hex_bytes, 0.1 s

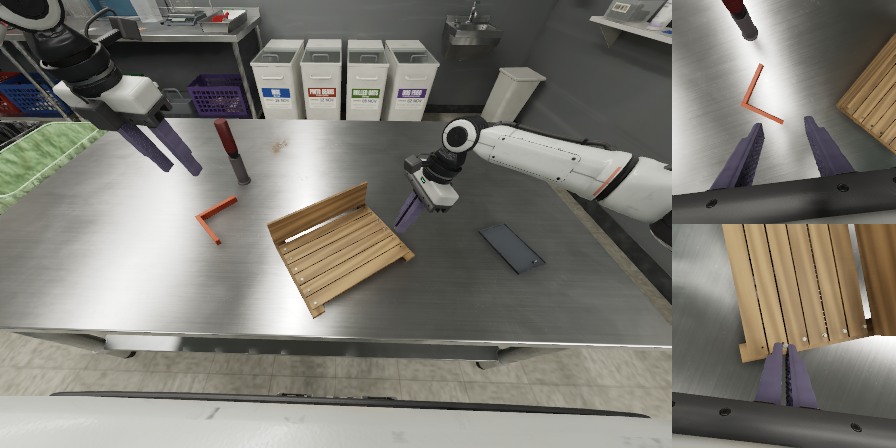R 170 464 371, -25 97 -5, -21 0 98, 6. L -316 278 377, 5 98 20, 98 -1 -20, 56. Base. Head 2 51. Camera 533, 0 78 63, 100 0 0

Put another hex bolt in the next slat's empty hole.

7EC80084A800800800FFF8008008008008008008FC800800800800800
